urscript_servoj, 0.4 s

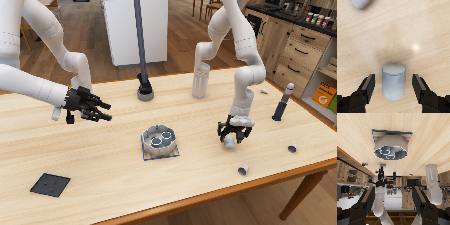R joints -25 27 -3 119 -52 72 -32, 397 -217 985, 0 83 -56, -100 0 0, 62. L joints 10 38 7 106 -7 36 22, 505 287 813, 0 0 -100, -36 -93 0, 62. Camera 1028 -170 1438, -76 24 -61, 28 96 2
servoj([-0.4429, 0.4797, -0.0516, 2.0809, -0.9107, 1.2637, -0.5656]) # right
rq_move(69) # right
servoj([0.1766, 0.6691, 0.1221, 1.8446, -0.1279, 0.6347, 0.3885]) # left
rq_move(70) # left

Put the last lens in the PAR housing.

servoj([0.1704, 0.6990, 0.1138, 1.8563, -0.1328, 0.5898, 0.3929]) # left
